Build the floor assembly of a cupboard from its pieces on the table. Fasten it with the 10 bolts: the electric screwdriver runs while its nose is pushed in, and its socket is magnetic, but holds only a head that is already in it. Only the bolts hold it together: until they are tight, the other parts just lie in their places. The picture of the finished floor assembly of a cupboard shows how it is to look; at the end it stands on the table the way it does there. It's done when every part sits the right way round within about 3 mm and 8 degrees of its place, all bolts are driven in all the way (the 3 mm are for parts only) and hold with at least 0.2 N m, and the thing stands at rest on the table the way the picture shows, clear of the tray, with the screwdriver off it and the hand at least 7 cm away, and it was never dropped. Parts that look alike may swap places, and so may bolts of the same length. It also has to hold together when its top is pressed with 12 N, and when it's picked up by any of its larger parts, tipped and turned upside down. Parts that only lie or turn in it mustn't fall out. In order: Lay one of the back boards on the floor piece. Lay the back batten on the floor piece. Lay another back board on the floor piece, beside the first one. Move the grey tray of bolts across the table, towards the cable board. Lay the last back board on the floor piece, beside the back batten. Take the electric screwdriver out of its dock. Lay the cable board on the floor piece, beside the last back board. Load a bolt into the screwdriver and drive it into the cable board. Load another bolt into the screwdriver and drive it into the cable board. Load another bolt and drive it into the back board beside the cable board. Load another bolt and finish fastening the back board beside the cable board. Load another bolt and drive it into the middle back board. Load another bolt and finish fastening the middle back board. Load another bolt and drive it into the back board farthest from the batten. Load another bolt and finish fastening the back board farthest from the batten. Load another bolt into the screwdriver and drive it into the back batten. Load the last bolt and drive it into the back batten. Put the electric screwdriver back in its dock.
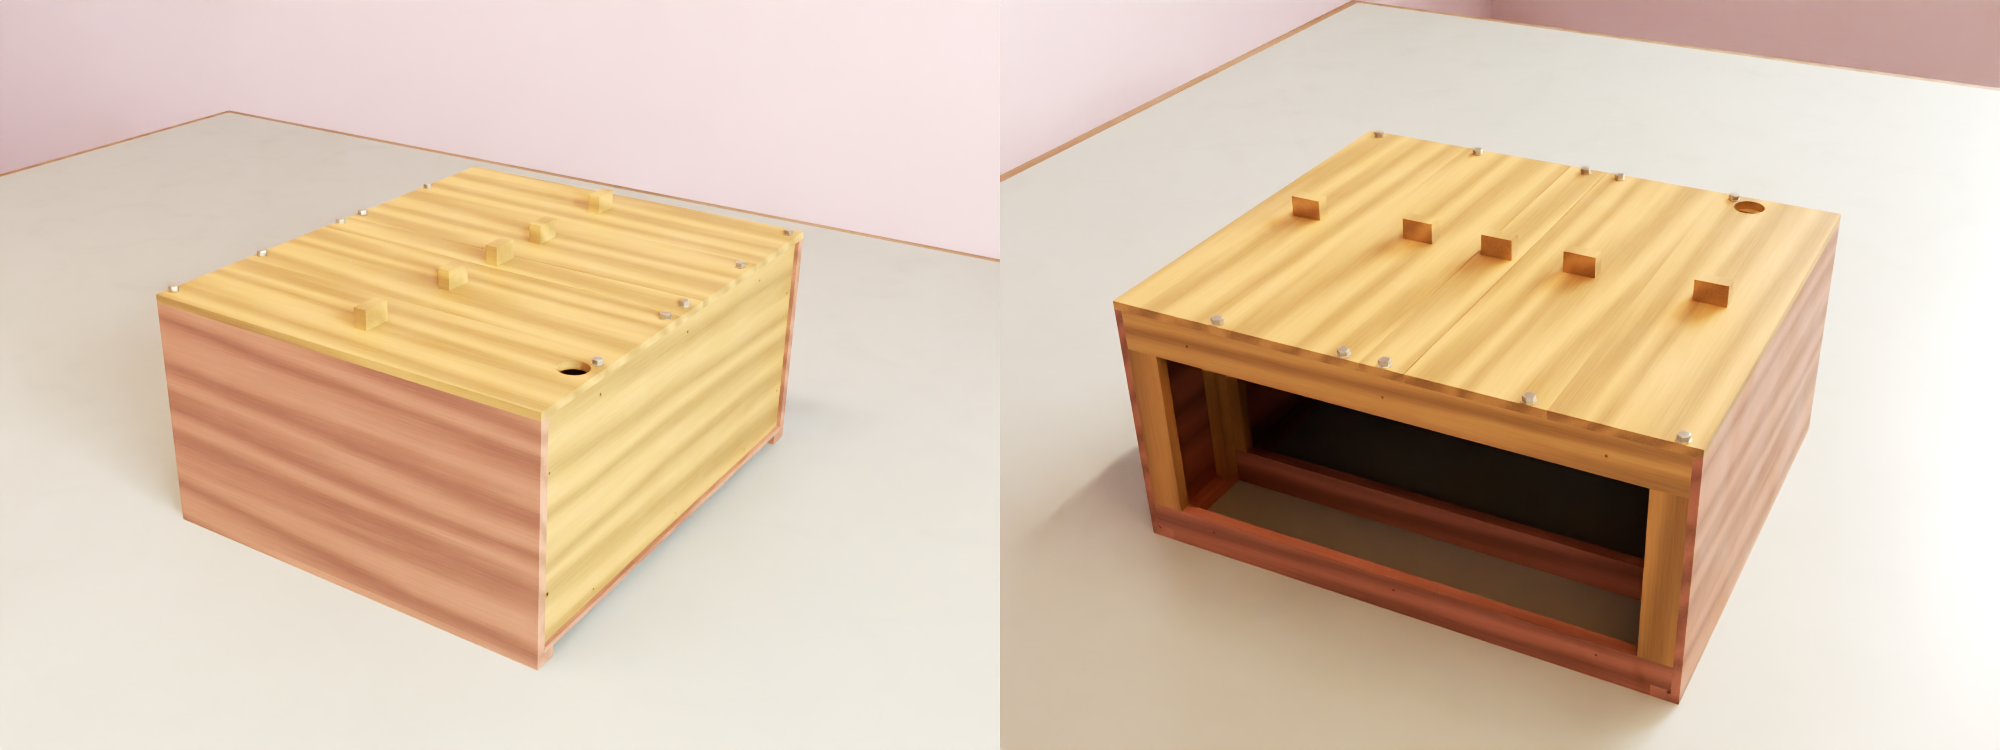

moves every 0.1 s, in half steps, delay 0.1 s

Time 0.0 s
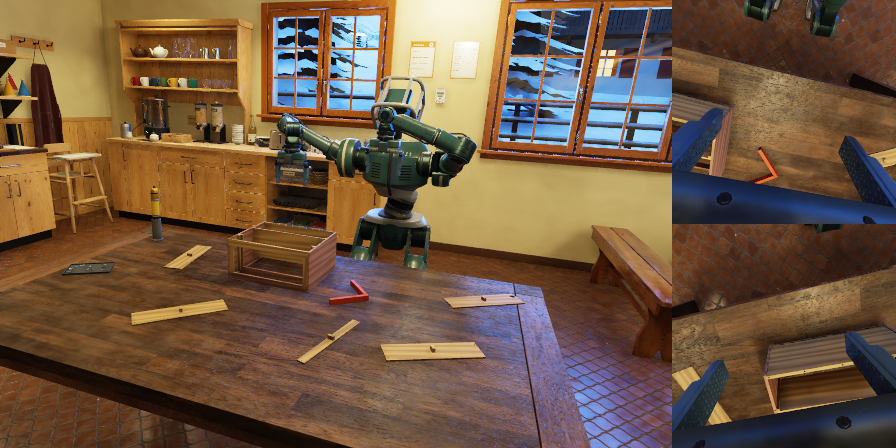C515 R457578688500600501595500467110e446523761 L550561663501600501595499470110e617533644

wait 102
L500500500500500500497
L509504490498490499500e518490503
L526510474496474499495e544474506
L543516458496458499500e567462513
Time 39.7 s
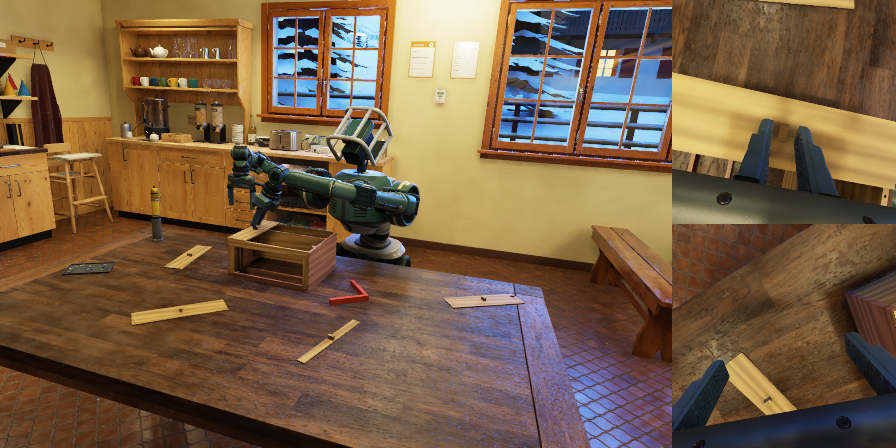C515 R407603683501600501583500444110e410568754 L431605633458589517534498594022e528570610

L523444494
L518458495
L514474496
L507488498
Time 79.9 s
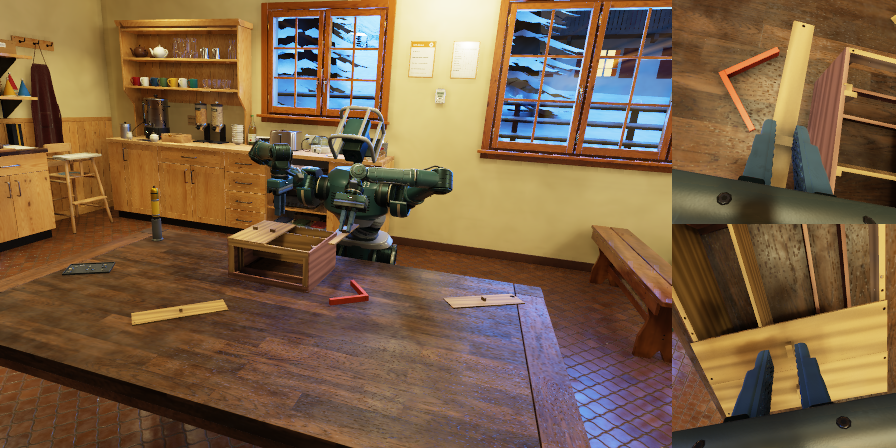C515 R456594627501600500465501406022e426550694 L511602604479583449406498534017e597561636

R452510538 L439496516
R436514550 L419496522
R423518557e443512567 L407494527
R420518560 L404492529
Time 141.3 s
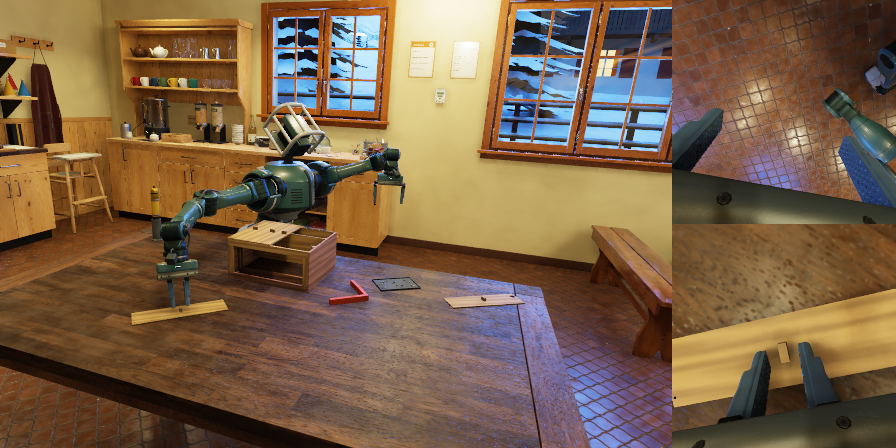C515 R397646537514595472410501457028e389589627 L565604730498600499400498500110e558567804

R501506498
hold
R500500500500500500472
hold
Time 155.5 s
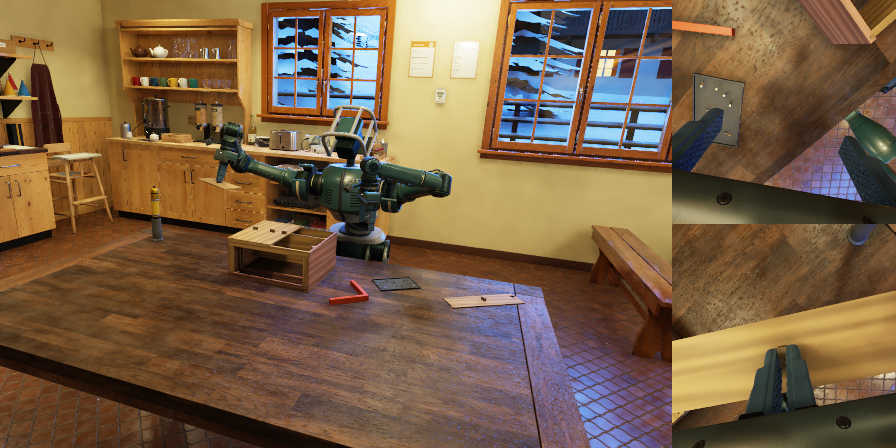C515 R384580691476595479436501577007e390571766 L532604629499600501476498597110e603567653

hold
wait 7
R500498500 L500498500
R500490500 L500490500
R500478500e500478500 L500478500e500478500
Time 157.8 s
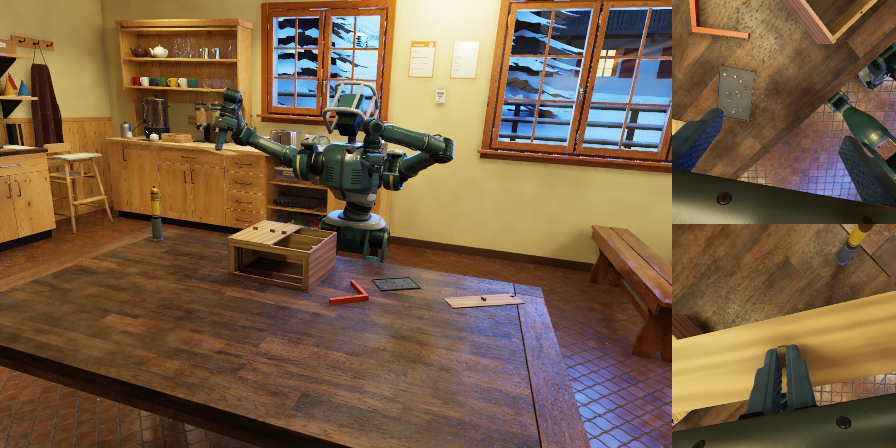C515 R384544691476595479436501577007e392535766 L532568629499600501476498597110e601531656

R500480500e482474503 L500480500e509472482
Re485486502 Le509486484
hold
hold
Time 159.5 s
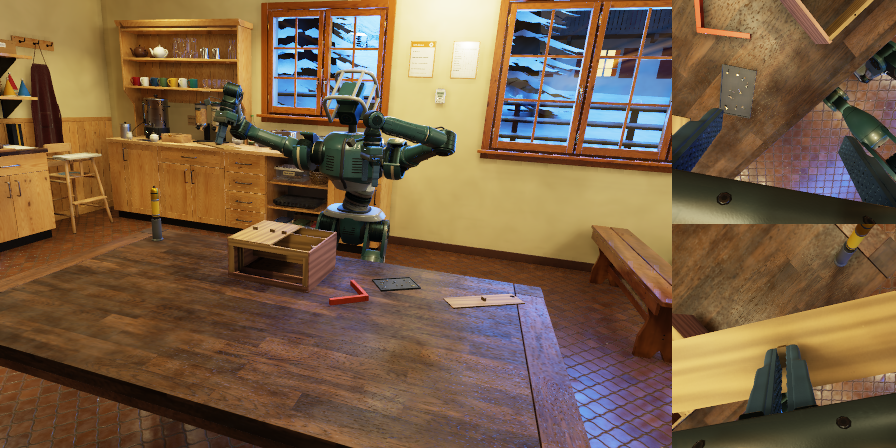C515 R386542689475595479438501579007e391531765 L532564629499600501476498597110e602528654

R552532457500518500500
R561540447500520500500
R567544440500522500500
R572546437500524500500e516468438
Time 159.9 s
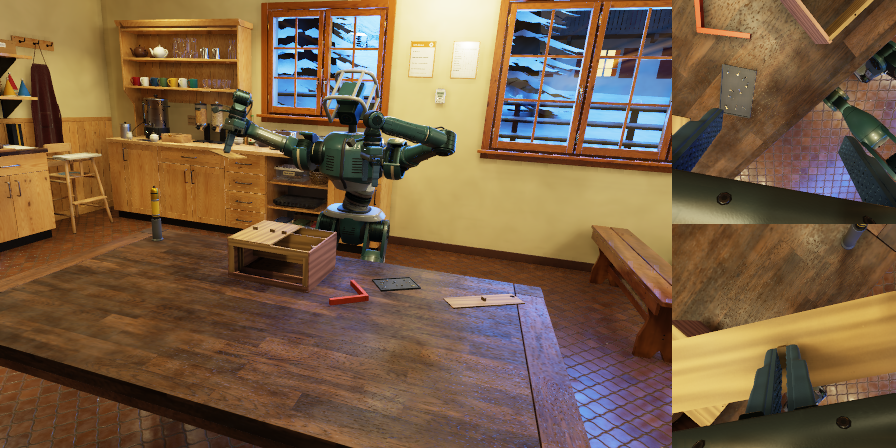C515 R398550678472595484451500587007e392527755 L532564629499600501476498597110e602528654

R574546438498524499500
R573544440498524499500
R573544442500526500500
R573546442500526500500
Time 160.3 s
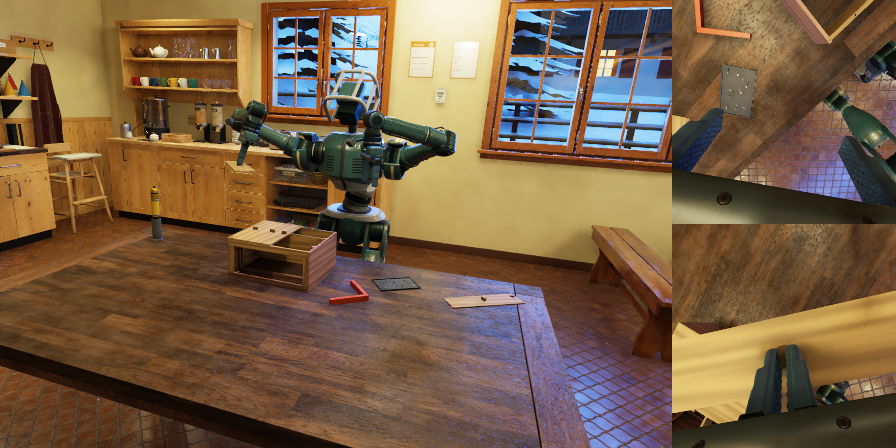C515 R414560665470595489468500595007e397521739 L532564629499600501476498597110e602528654

R573550440498524499500e540482418
R573550440498524499500
R576548439498524499500
R576548437498524499500
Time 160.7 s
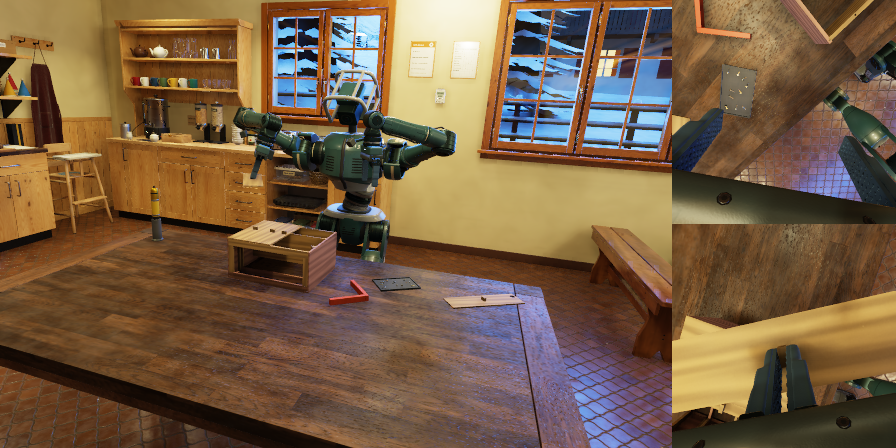C515 R429571652468595495486501599007e407518721 L532564629499600501476498597110e602528654

R575550436500524500500
R573550436500524500500
R572548437498524499500
R574548438498526499500
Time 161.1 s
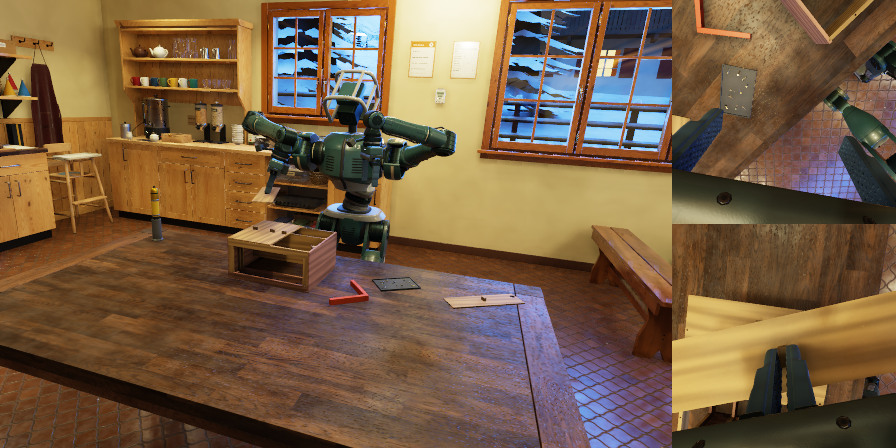C515 R444581638468595501504501600007e421522702 L532564629499600501476498597110e602528654

R576548439498526499500
R576548439498524499500
R574548438498524499500
R571546441500522500500
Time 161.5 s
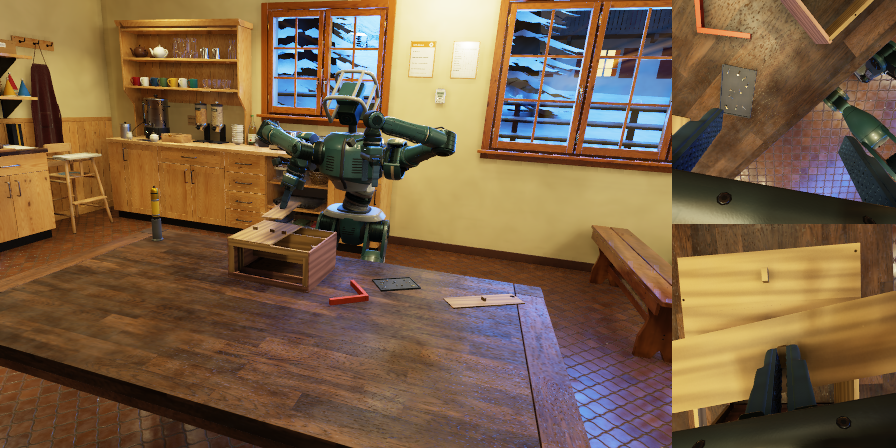C515 R460592625469595507523501597007e441532688 L532564629499600501476498597110e602528654

R564542443500522500500
R548536456498516501500
R528532475498508501500
R510522488
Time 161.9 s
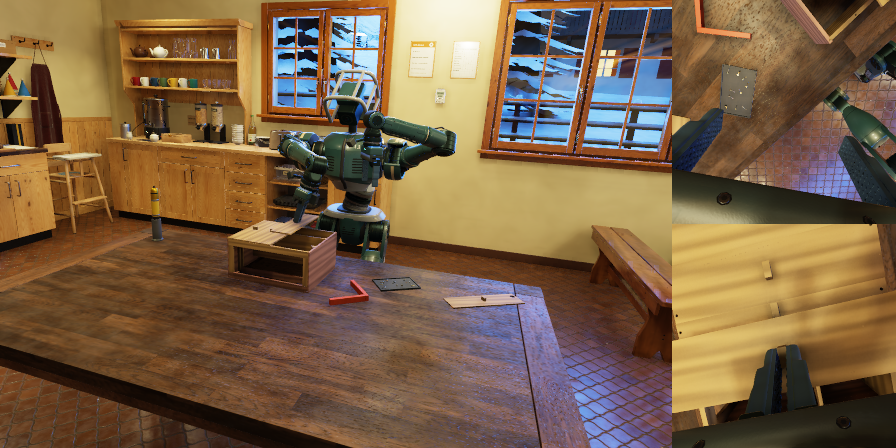C515 R471600616469595510535501594007e460543682 L532565629499600501476498597110e602528654

R501510496
hold
hold
hold
hold
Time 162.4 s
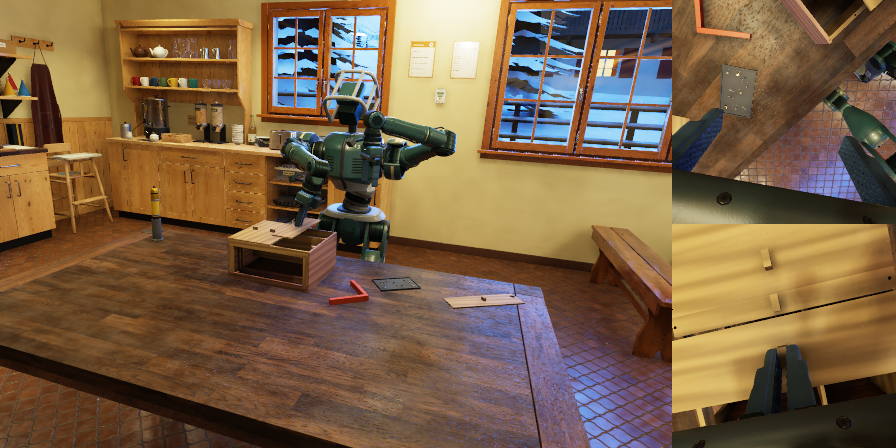C515 R471601616469595510534501594007e461544682 L532564629499600501476498597110e602528654

hold
R500498500500502500500
hold
R500500500
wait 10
R500500500
R500510500
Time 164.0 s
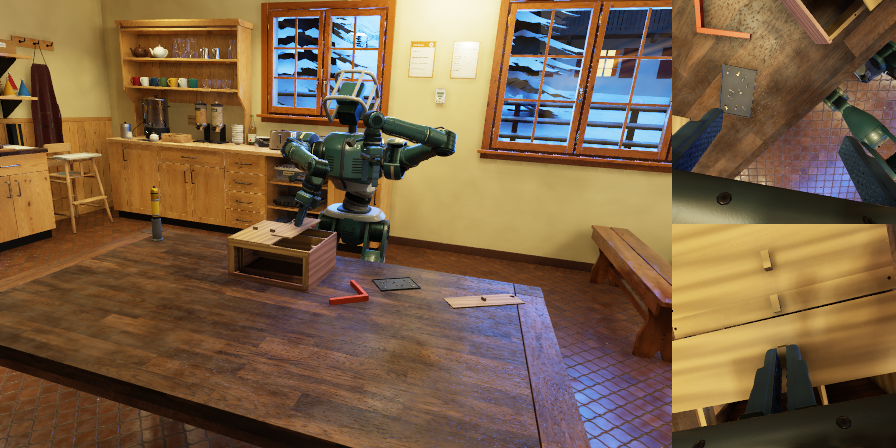C515 R471601616469595510535501594007e461544682 L532564629499600501476498597110e602528654

R500522500502500499500
R498528499
R498528499
R499526502
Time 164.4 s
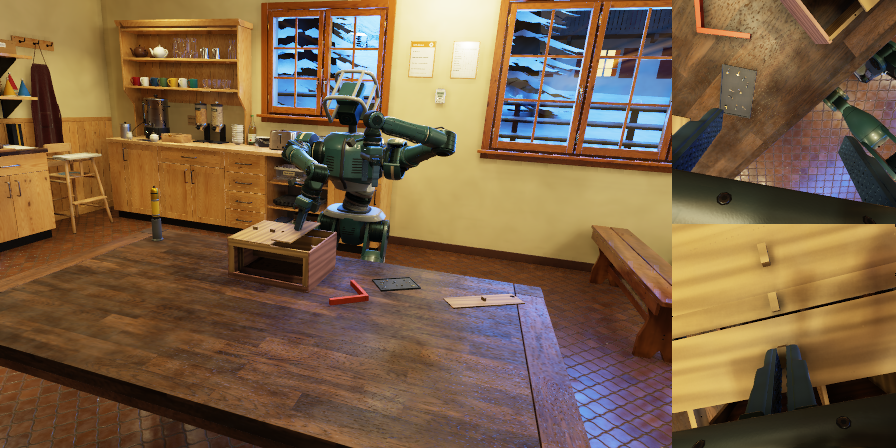C515 R471607615470595511535500594007e462547681 L532564629499600501476498597110e602528654

R501522502
R500516500
R498510499
R497506503
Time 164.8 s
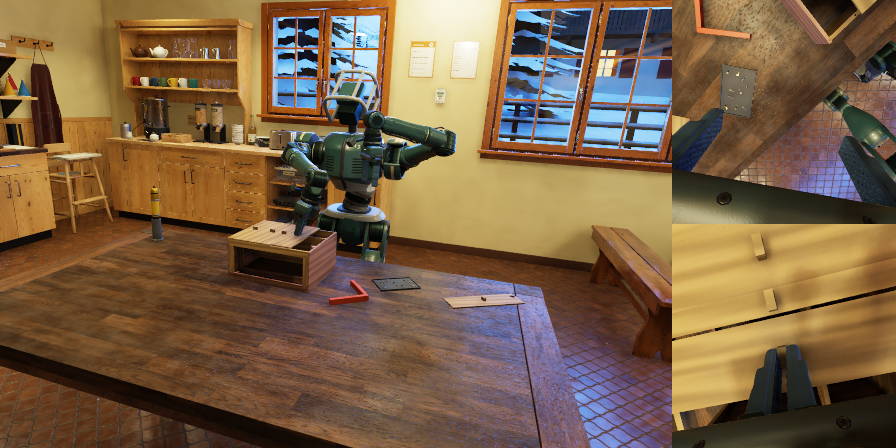C515 R471610616470595511535500594007e462549681 L532564629499600501476498597110e602528654

R495504505
R497504503
R504504501
R502504499
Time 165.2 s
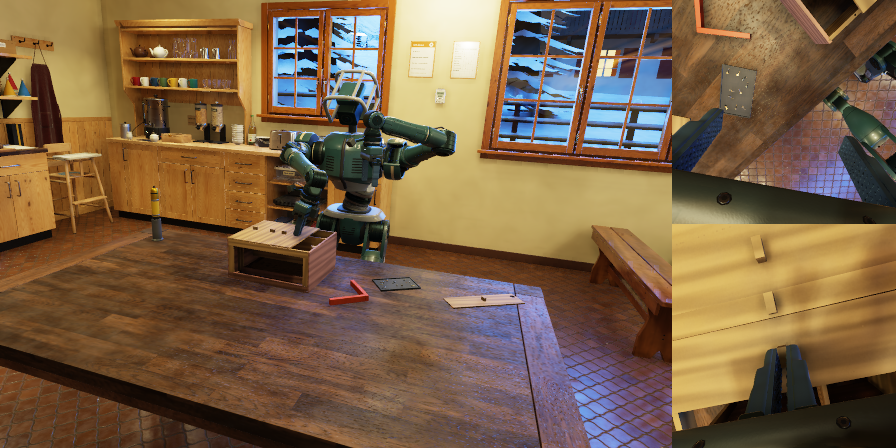C515 R470610616470595511535500594007e460549681 L532564629499600501476498597110e602528654

R501504498
R498502499
R496502501
hold
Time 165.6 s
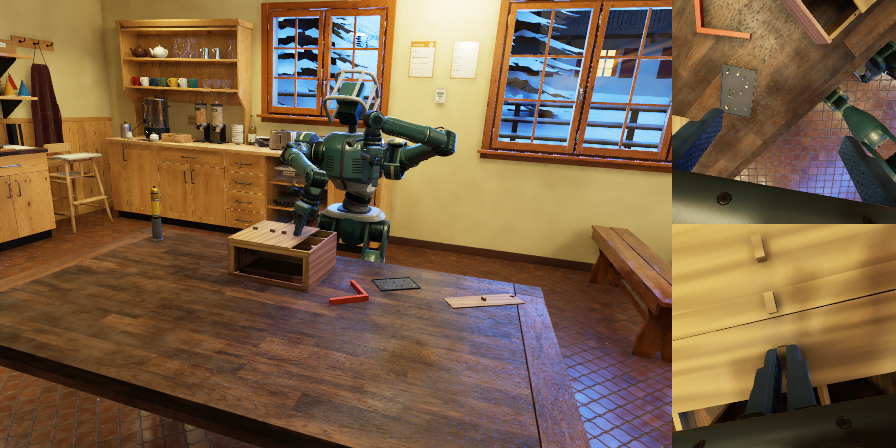C515 R470610616470595511535500594007e460549681 L532564629499600501476498597110e602528654

R499500502
hold
R500500500
hold
hold
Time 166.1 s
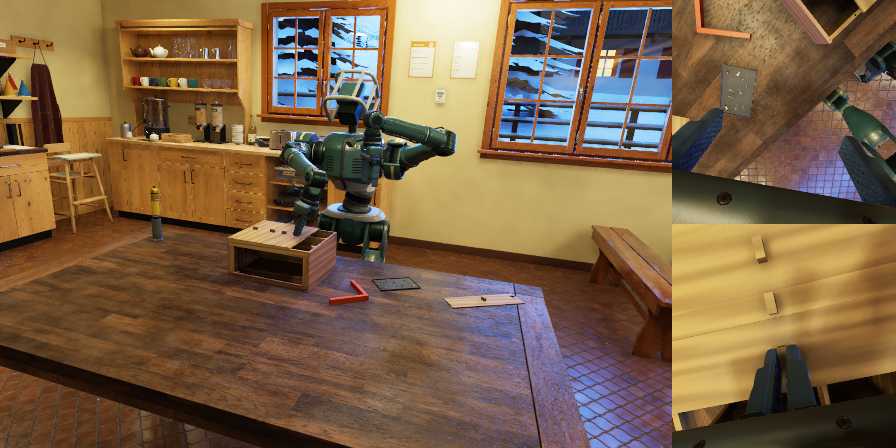C515 R470610616470595511535500594007e460549681 L532564629499600501476498597110e602528654

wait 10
R500500500500500500515
hold
hold
hold
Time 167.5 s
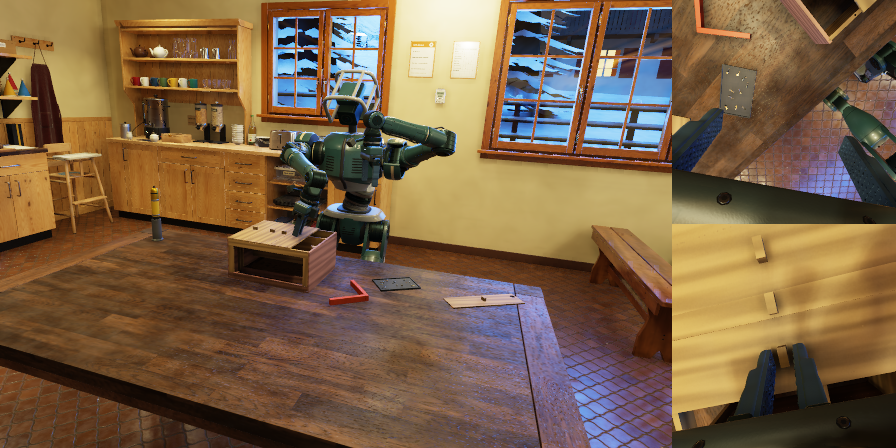C515 R470610616470595511535500594022e460549681 L532564629499600501476498597110e602528654

hold
R499492502
R499480502
R502464499
R510450495
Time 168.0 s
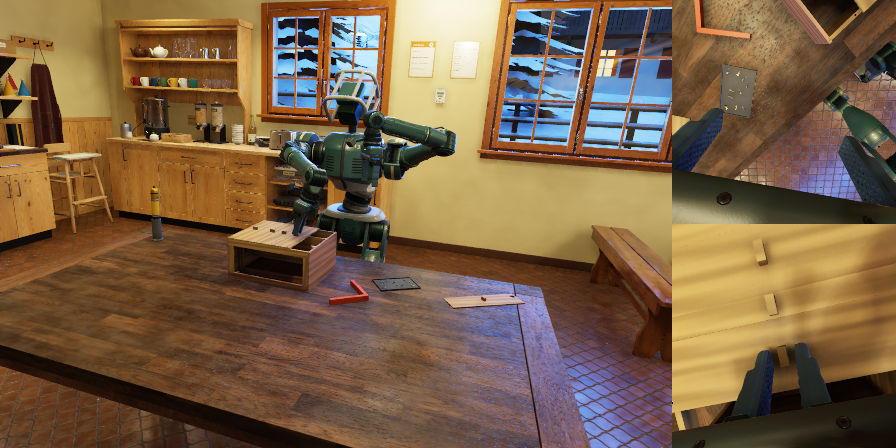C515 R470608616470595511535500594022e460546682 L532564629499600501476498597110e602528654

R519442491
R526444491
R523456492
R516472496
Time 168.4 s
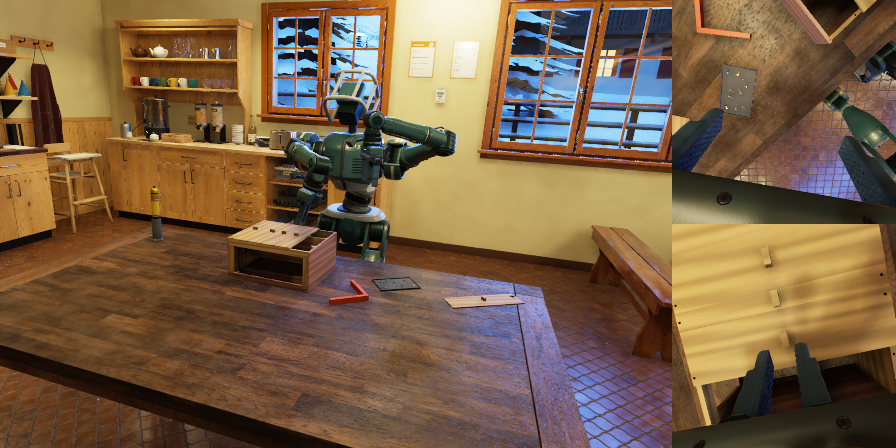C515 R474596614470595511535500594022e468544682 L532564629499600501476498597110e602528654

R509486498
hold
hold
hold
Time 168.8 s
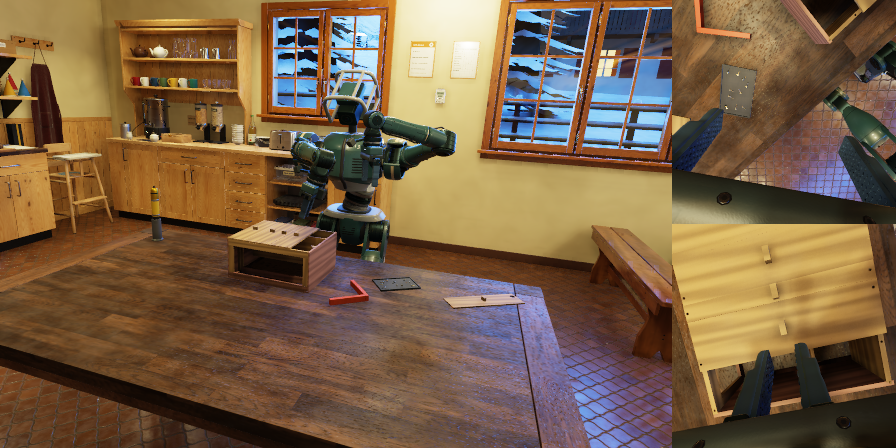C515 R476593614470595511535500594022e471543682 L532564629499600501476498597110e602528654

hold
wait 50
R493500502500500500504
R477498514
R457494527499502498500
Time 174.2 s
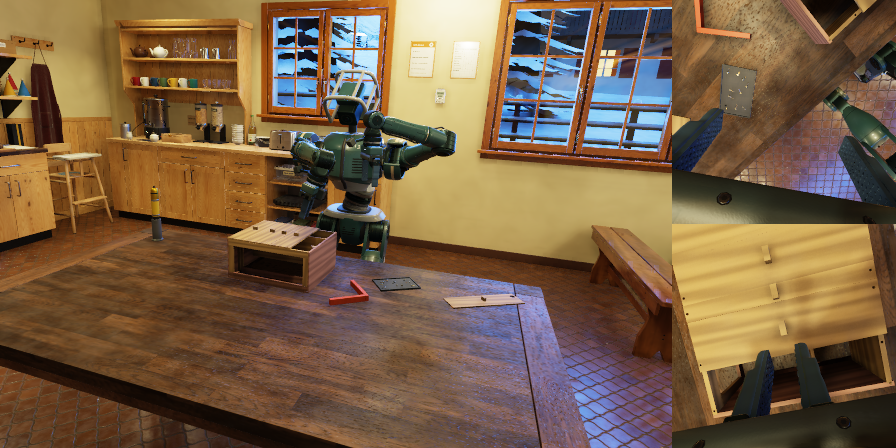C515 R475593614470595511535500594026e466541682 L532565629498600501476498597110e602528654

R444492536497504497500
R438494543497504495500e395456526
R427494550497502495500
R415492557499504496503
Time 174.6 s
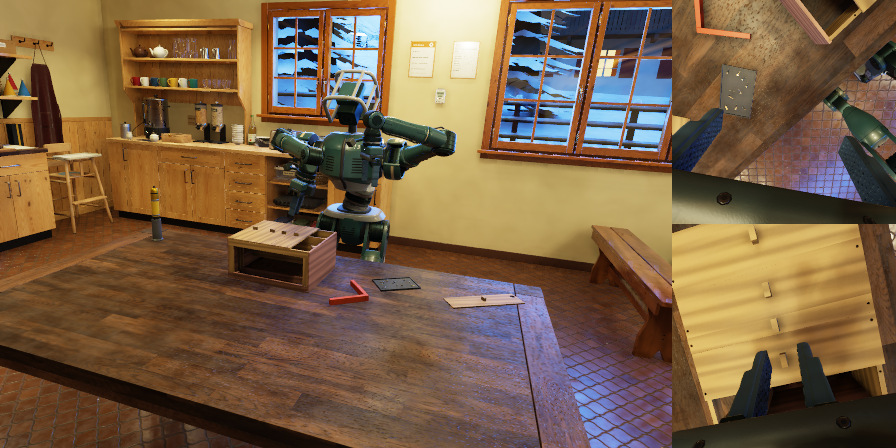C515 R463592623472596510537501593026e442532688 L532564629498600501476498597110e602528654

R410492560499504496500
R411492558499504496500
R413490558497504495500
R414490561497504495504
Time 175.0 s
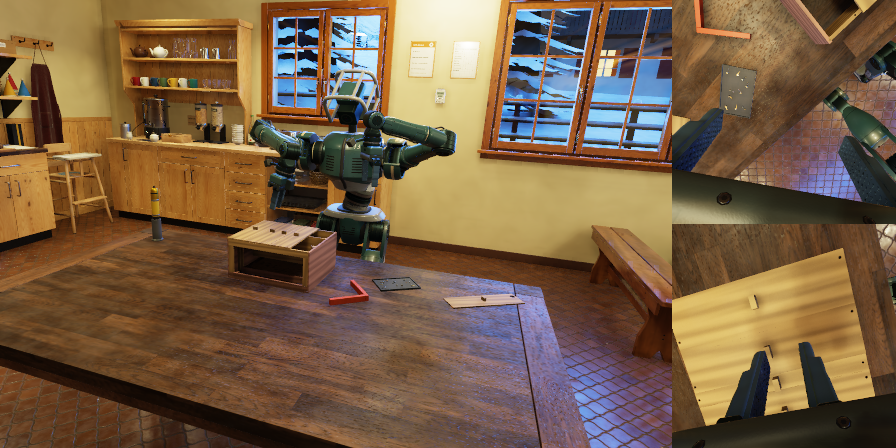C515 R444590635476597508540502592029e421528700 L532565629498600501476498597110e602528654

R414490559499504496500
R413490556499504496500
R413490558499504496500
R412492560499504496504
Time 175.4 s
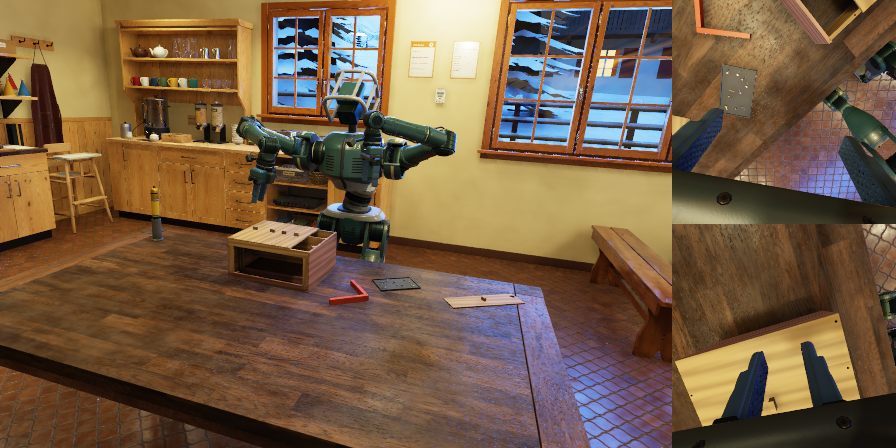C515 R425588648479598507542503591033e405527716 L532565629498600501476498597110e602528654

R413490558499504496500
R413490556499504496500
R413490558499504496500e463508579
R412494560497504495504
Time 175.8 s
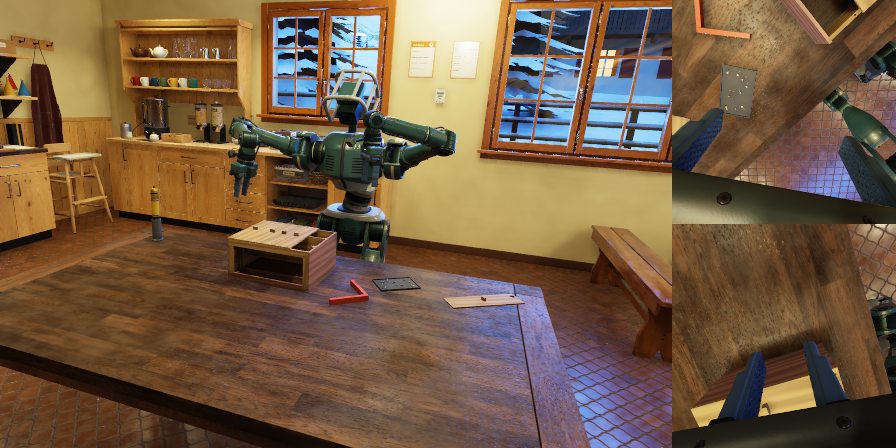C515 R406586660483598506545502589037e395529733 L532564629498600501476498597110e602528654

R413494558497504497500
R413494556499504498500
R414492559499504496500
R414490561499504496505
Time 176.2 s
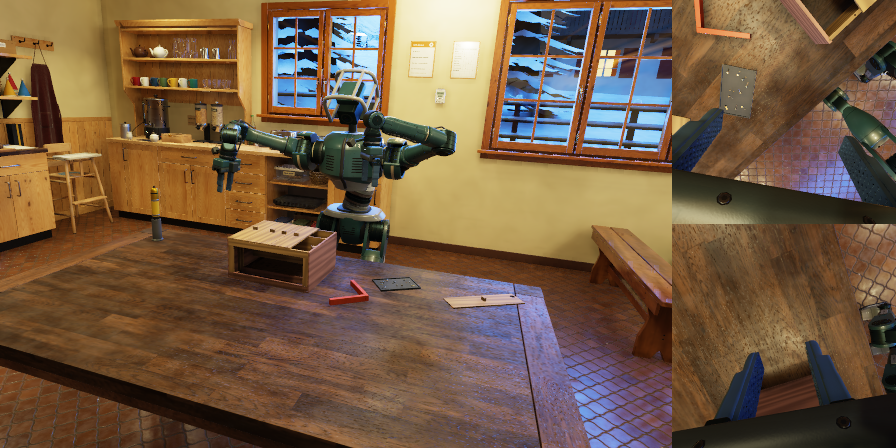C515 R387585673486599505548502588041e390534749 L532565629498600501476498597110e602528654

R412490560499504496500
R413490558499506496500
R415492557497506495500
R415492557497504497504
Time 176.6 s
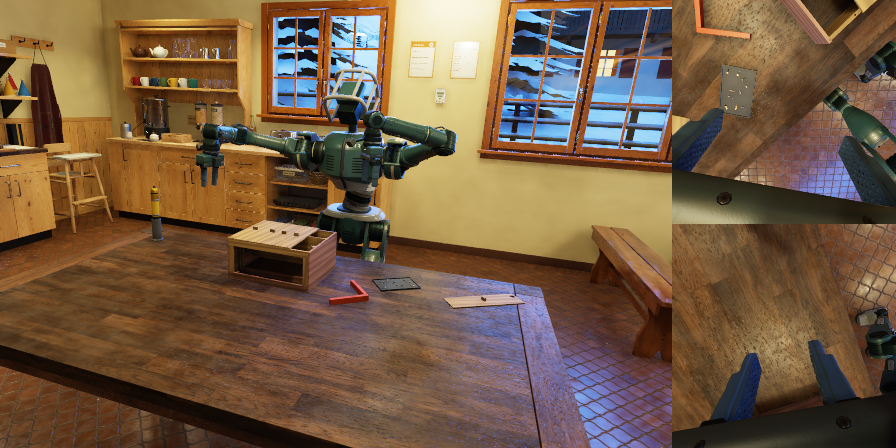C515 R369583686491600504551502586046e388539760 L532564629498600501476498597110e602528654

R416492559499504498500
R418492562499504496500e501504525
R414492559499504496500
R413492558499504496504
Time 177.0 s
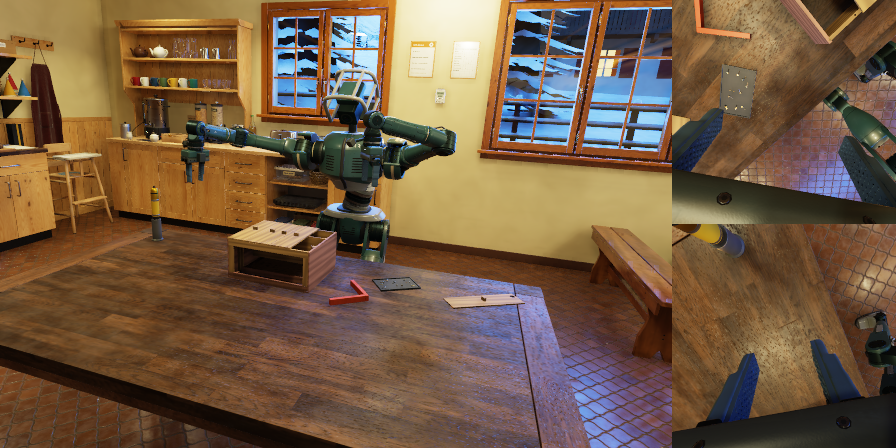C515 R350581698494600502553501585050e388541765 L532564629498600501476498597110e602528654

R414494559499504496500
R419492556499504498500
R430492547499504498500
R442492535
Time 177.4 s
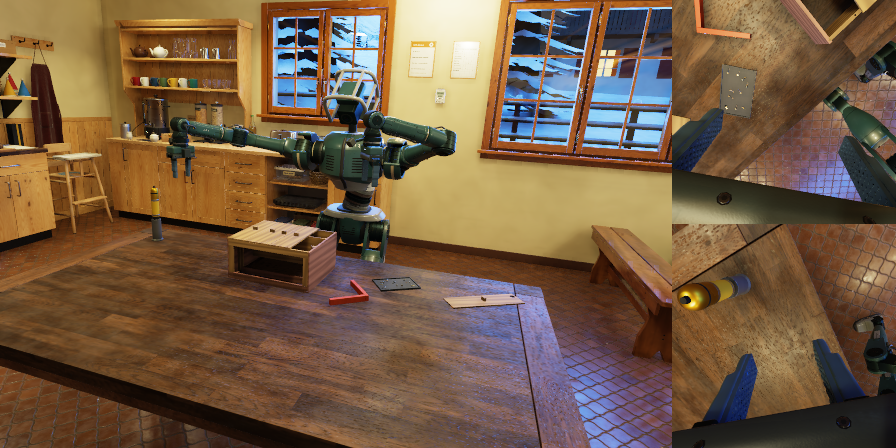C515 R333579711498600501556501583054e388540763 L532564629499600501476498597110e602528654

R451494527498502499500
R460494522500502500505
R478498512
R493500502500500500500
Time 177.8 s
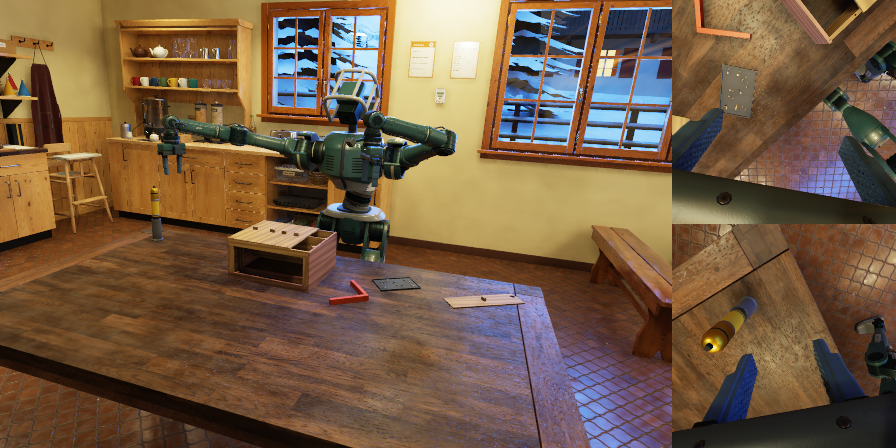C515 R323578717499600500557500582058e389538756 L532564629499600501476498597110e602528654

R501500498500500500497
hold
hold
hold
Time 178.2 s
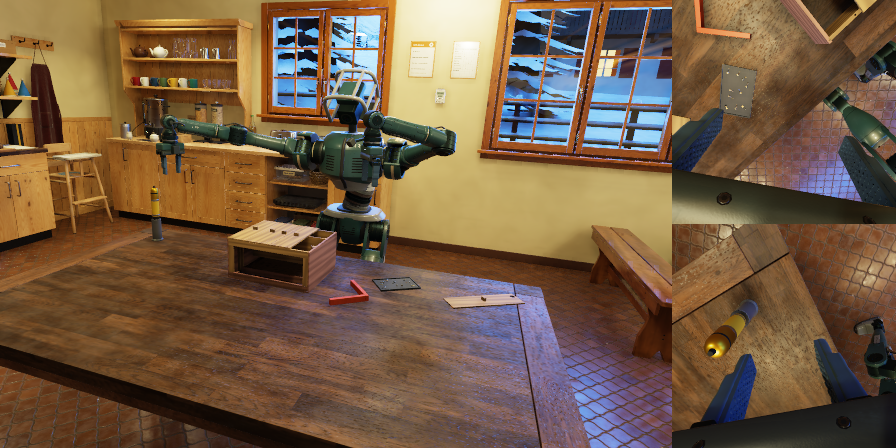C515 R323578717499600500557500582056e389538756 L532564629499600501476498597110e602528654

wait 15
B502499500
B511496501
R498500499 B525492503
B538488504
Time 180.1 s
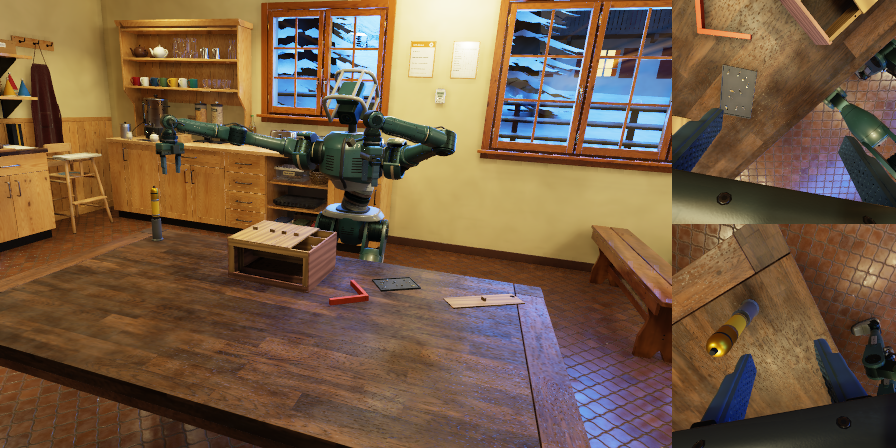C515 R321578715499600500557501582056e386538751 L531564627498600501476499597110e600528650

B543486504
B537487503
B523492502
hold
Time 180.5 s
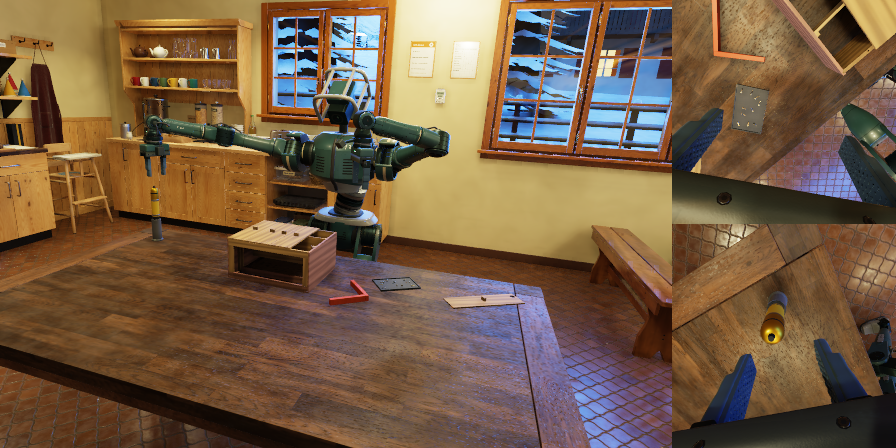C515 R310579698499600501556500583056e376538737 L521565613499600502475498597110e591528638

hold
hold
hold
hold
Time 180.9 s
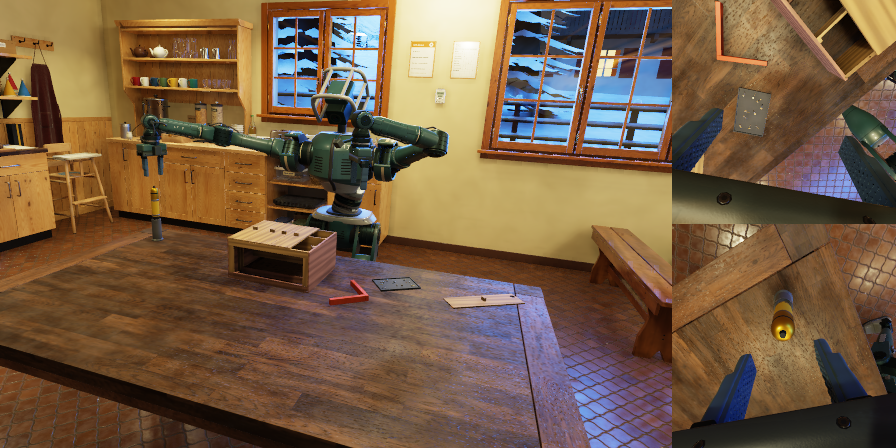C515 R311578698499600500556500583056e376538737 L522564613498600501475498597110e591528638

hold
hold
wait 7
R500504500
R500518500
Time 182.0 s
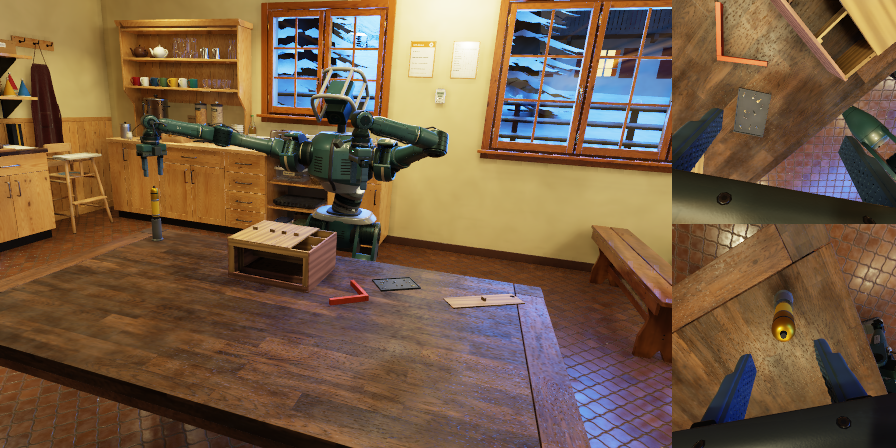C515 R311578698499600500556500583056e376538737 L521564613499600501475498597110e591528638

R498536499
R498554499
R500564500
R499568502
